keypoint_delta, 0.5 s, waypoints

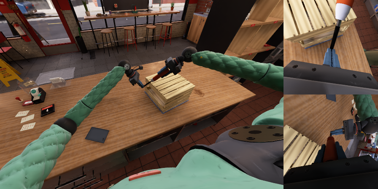R 135 423 596, -71 70 3, -70 -71 5, 30. L 4 539 605, 58 81 -4, -7 0 -100, 2. Base. Head -21 46. Camera 1523, 0 73 69, 100 0 0

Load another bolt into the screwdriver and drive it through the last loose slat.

R500499500494494501507508500 L500501500498500484501499514 B500500500 E502500
